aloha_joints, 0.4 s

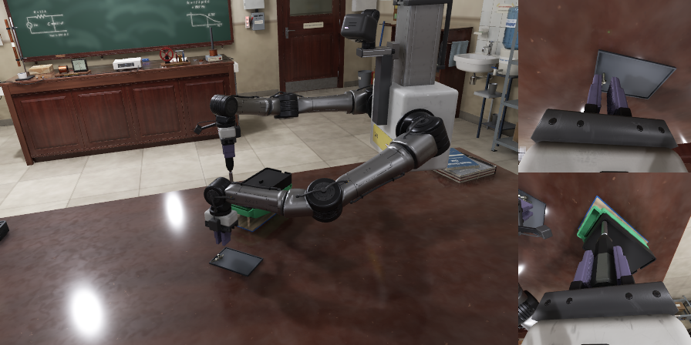R joints 89 2 -70 52 77 -105 40, 652 -8 272, -1 0 -100, 14 -99 0, 29. L joints 67 21 -59 52 59 -92 -97, 687 235 63, 2 1 -100, -85 52 -1, 13. Torso joints 265. Base. Camera 592 1327 779, -3 -91 -41, -100 6 -6
[1.163, 0.367, -1.030, 0.907, 1.035, -1.612, -1.697, 0.14, 1.557, 0.040, -1.229, 0.899, 1.346, -1.830, 0.690, 0.31, 0.265, 0.000, 0.000, 0.000]

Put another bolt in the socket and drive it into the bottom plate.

[1.168, 0.373, -1.027, 0.924, 1.039, -1.626, -1.690, 0.14, 1.546, 0.037, -1.198, 0.905, 1.313, -1.848, 0.690, 0.00, 0.258, 0.000, 0.000, 0.000]
